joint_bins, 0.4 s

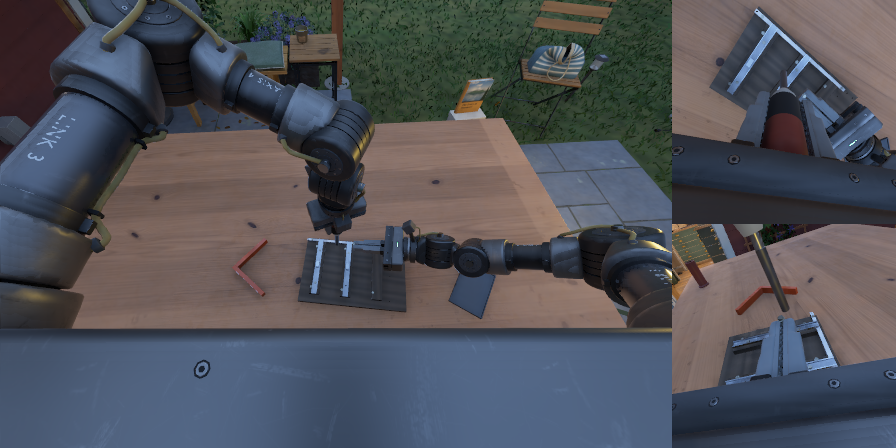R joints 46 41 -106 95 14 21 -135, 417 -59 122, 16 97 -20, 99 -17 0, 2. L joints 98 -4 -111 111 -70 -7 44, 416 -2 235, 13 0 -99, 34 -94 5, 31. Torso joints 844. Base. Head 0 60. Camera 118 1 763, 50 0 -87, 0 -100 0

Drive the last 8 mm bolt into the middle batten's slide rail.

121 100 133 105 128 122 129 0 128 137 130 114 130 153 106 24 128 128 128 128 128 128
